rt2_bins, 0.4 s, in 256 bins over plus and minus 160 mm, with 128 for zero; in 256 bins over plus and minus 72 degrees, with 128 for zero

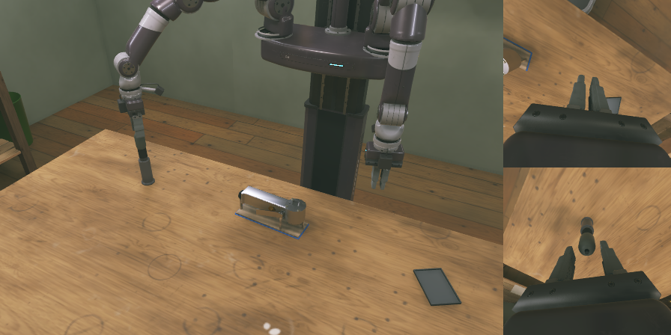R 482 -481 212, 1 0 -100, 59 80 0, 48. L 352 289 173, 0 0 -100, -32 95 0, 13. Base. Camera 1332 421 861, -72 -40 -56, -48 88 -1

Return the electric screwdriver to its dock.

0 128 128 149 128 128 128 124 128 128 128 128 128 128 221 128 128 128
